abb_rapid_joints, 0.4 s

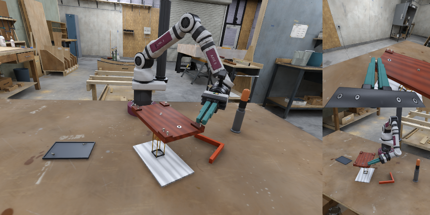R joints -44 48 97 -113 89 -61, 492 146 195, 75 -62 -25, -64 -77 -2, 6. Camera 910 -54 407, -91 16 -38, 15 99 7
MoveAbsJ [-43.7,48.3,96.6,-113.0,88.6,-61.3], vmax, fine, tool0;
g_MoveTo 6.0;

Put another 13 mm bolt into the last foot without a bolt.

MoveAbsJ [-43.7,48.7,96.5,-113.1,88.5,-61.0], vmax, fine, tool0;
g_MoveTo 0.0;
